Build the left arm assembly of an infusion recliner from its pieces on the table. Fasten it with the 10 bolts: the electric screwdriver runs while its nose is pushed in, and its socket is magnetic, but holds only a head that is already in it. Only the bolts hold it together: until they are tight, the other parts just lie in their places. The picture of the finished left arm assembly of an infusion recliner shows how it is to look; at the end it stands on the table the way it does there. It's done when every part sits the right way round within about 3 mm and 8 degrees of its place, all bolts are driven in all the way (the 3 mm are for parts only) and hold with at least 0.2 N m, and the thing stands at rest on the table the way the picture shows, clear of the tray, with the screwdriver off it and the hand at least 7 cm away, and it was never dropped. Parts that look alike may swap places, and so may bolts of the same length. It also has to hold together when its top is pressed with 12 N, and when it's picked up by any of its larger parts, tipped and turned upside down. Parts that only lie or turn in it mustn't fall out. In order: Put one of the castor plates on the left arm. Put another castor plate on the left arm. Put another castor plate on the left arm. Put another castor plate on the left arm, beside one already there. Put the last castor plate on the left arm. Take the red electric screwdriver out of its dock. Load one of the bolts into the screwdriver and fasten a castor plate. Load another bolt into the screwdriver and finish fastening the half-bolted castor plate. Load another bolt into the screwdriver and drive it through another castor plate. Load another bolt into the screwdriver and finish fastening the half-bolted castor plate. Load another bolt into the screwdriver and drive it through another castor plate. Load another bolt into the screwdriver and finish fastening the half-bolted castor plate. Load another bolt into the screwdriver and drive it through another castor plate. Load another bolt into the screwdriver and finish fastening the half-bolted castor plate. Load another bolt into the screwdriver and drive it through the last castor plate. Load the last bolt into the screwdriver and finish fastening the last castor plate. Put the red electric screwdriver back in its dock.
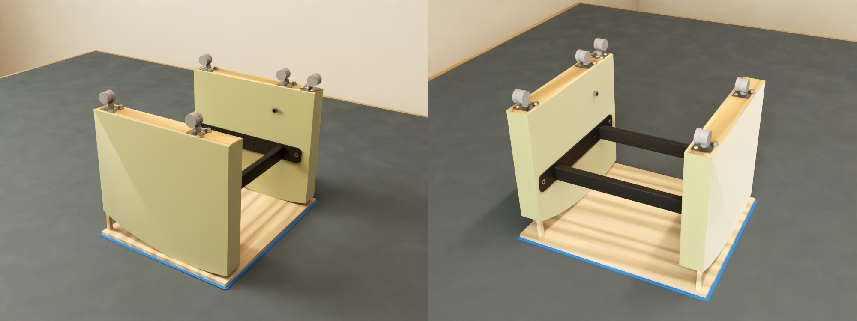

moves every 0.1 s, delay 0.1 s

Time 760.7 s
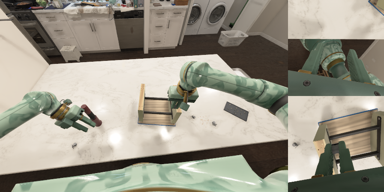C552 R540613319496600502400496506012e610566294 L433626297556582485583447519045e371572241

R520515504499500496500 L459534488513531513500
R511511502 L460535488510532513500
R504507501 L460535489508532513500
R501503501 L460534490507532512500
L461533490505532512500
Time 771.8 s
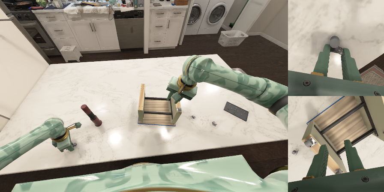C552 R533608327483598512413480544031e610566294 L394669284496597477557483420022e376582234

R453482520497535521500 L500497500
R453483519493534521500 L500493499
R452487518487532520500 L501486500
R452492518482529520500 L504479501
R451495517477527519500 L510471502
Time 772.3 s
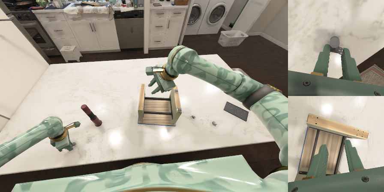C552 R507599338458589517468468589031e597569302 L395664284496597477557483419022e375580234

R451496516473526517500 L517464503
R453498515471522514500 L522460504
R455499513471518512500 L526457506
R461502510476514509500 L528457506500500499500
R471506506484509506500 L529458506501500498500
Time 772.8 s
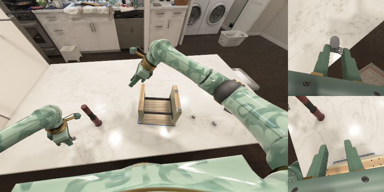C552 R481598346438579495513517598031e575571309 L406643287496597478557484419022e371573236

R481507502491505503500 L530458508505499494500
R490506500 L531458509510499490500
R496504500 L531461510514498485500
L532463513517498482500e492487484
L533470519520499482500
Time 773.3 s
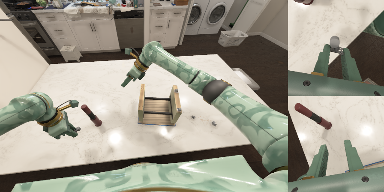C552 R473601348435575489518529594031e566572310 L422620292513599495556489418022e368566238

L535479527522500483500
L536487534523501485500
L537492539524500488500
L537495542525499491500
L537496544526498493500
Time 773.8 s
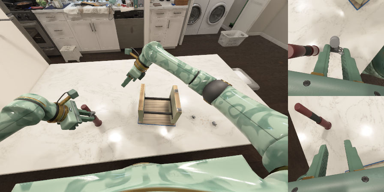C552 R473601347435575489518529594031e566572310 L441611308538586534555509417022e370572235

L536496543526495495500
L536495543527493497500
L534495542527491499500e555553500
L532495542527489500500
L528496538525488500500
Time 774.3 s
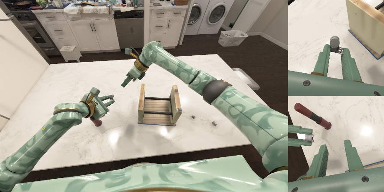C552 R473600347435575489518529594031e566572310 L460609332536557574565542436022e392598238

L523497533522488500500
L517498525517490500500
L511499515511493500500
L506500508506496500500
hold
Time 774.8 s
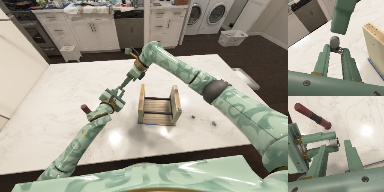C552 R473600347435575489518529594031e566572310 L469608346522531593573558464022e418612237

hold
hold
R500500499
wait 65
R500499500500500500494
R499501499499501501500
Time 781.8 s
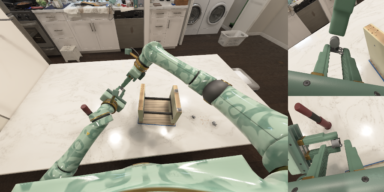C552 R473600347435575489518529594031e566572310 L470608346521530593573558465022e420613237

R496504498499501501496
R494507497
R493509497
R493509498
R494507499499500501500
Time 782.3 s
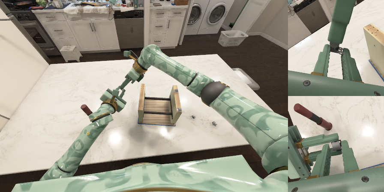C552 R471603346434575489518530594021e564574309 L470608346521530593573558465022e420613237

R497504499
R499501499
hold
R500499500501500500479
hold
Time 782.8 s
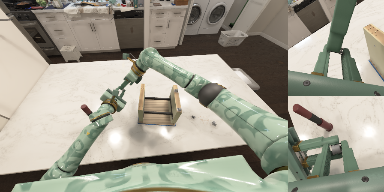C552 R469605346434574489518531593021e563575309 L470608346521530593573558465022e420613237

hold
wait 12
L500500500500500500515
L500500500500500500510
hold
L500499499
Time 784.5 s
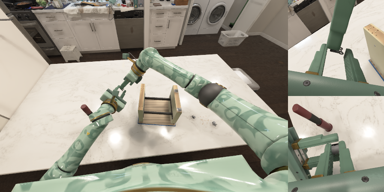C552 R469605346434574489518530594012e563575309 L470608346521530593573558465032e420613237

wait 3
L499500498
L498500495
R502498499 L496500491
R504496500 L494500488
R507494501502498499500 L494500487
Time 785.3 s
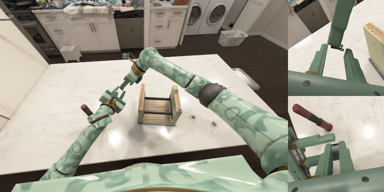C552 R469605346434574489518530594012e563575308 L469608344521530593573558465032e419613235

R510493502505494497500 L494501488
R512497503509488495500 L496500490
R515501505514481493500 L498500494
R517506507519474491500 L499500497
R518509507521469489500
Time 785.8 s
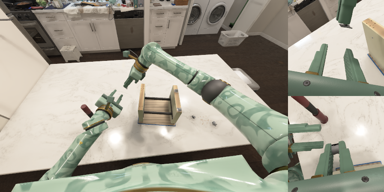C552 R475604348441580489502515599012e565572310 L466609338521530593573558465032e416612229

R518510507521467488500
R518510508520466487500
R519510508517464487500
R519510507515463487500
R519509507513463486500
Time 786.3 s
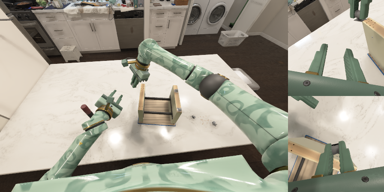C552 R486609352467594492441486580012e561567312 L466609338521530593573558465032e416612229

R519509507511463486500
R517510507508465487500
R515510507506468488500
R512510505504476491500
R508511503502485494500
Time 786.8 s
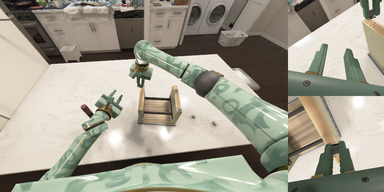C552 R496615356495600497402496522012e556565313 L466609338521530593573558465032e416612229

R504509501501492497500
R501505500
R500503500
hold
hold
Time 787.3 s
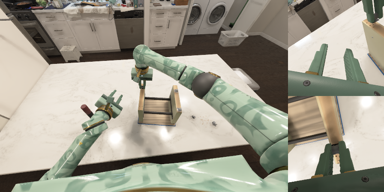C552 R498619357501600499400501507012e554566312 L466609338521530593573558465032e416612229

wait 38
R500501500
R500503500499500500500
R500505500
R499506499499500500500
R499506499
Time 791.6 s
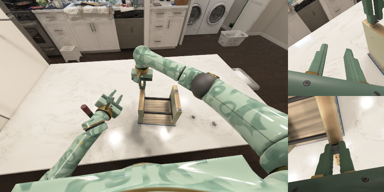C552 R498621357501600498400501507012e554567312 L466609338521530593573558465032e416612229

R500505499
R500504500
R500502500
hold
hold
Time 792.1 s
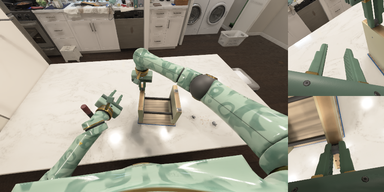C552 R498623357501600498400501507012e553568312 L466609338521530593573558465032e416612229

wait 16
R500501499500499500514
R500501499500499500512 L495499500498500499500
R500501499499500500500 L490497501496501497500
R500499500 L480494501493501493500
L471491501489501490500
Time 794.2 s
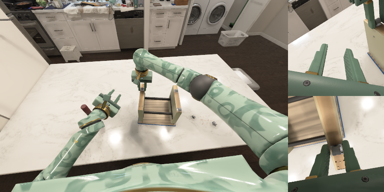C552 R498624357501600497400502507024e553568312 L463608339523533592575554462032e413611230

R500496500 L463488501485501489500
R500493500 L457486501483501488500
R500487500501501500500 L455486502482500487500
R500480500501503500505 L456486502481499488500
R502471500501510501500 L458485501482499489500
